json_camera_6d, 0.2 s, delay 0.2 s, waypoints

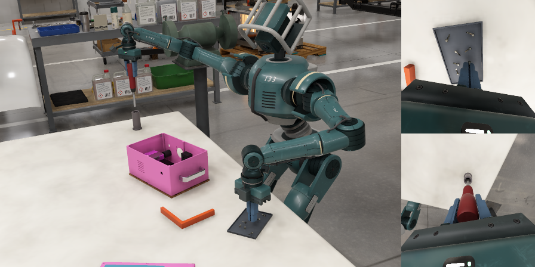R -329 -287 2215, 5 93 38, -79 -20 59, 35. L 163 264 1460, 5 93 37, 66 25 -71, 2. Base. Camera 833, -5 -93 -38
{"right": {"position": [-0.329, -0.287, 2.215], "rotation": [-0.617, 0.323, -0.717, -0.785, -0.200, 0.586], "gripper": 0.035}, "left": {"position": [0.163, 0.264, 1.460], "rotation": [0.748, -0.277, 0.603, 0.662, 0.248, -0.707], "gripper": 0.002}, "base": [0.000, 0.000, 0.000]}

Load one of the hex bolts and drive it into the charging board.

{"right": {"position": [-0.330, -0.288, 2.193], "rotation": [-0.617, 0.322, -0.718, -0.785, -0.188, 0.590], "gripper": 0.000}, "left": {"position": [0.158, 0.254, 1.472], "rotation": [0.688, -0.338, 0.642, 0.725, 0.305, -0.617], "gripper": 0.000}, "base": [0.000, 0.000, 0.000]}
